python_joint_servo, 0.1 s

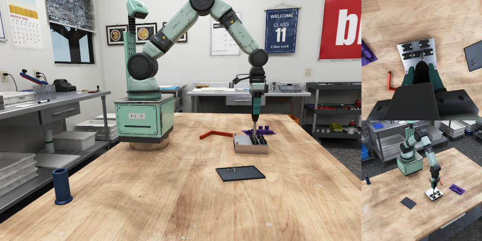R joints -5 40 0 101 1 38 1, 494 7 179, 0 0 -100, 5 -100 0, 33. Camera 391 -1065 372, -21 95 -22, 98 21 -2
arm.servo_j([-0.081, 0.705, -0.008, 1.770, 0.012, 0.665, 0.016])
arm.gripper.move(0.033)

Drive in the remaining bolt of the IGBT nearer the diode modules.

arm.servo_j([-0.082, 0.712, -0.009, 1.771, 0.012, 0.659, 0.017])
arm.gripper.move(0.000)
